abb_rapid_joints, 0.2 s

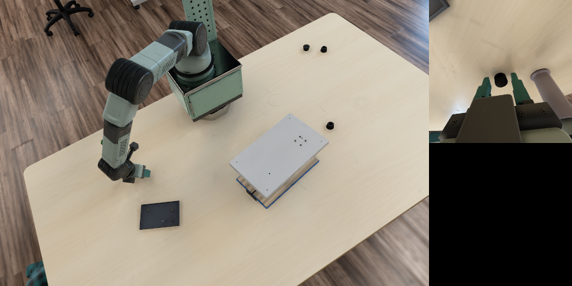R joints 47 64 -20 97 15 43 -32, 171 -408 29, -29 24 -93, -65 -76 0, 46. Camera 894 -322 1084, -53 18 -83, 49 86 -13
MoveAbsJ [46.9,63.5,-19.8,97.2,15.2,43.4,-32.1], vmax, fine, tool0;
g_MoveTo 46.1;

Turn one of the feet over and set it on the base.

MoveAbsJ [45.3,69.2,-21.8,87.5,12.5,56.9,-28.4], vmax, fine, tool0;
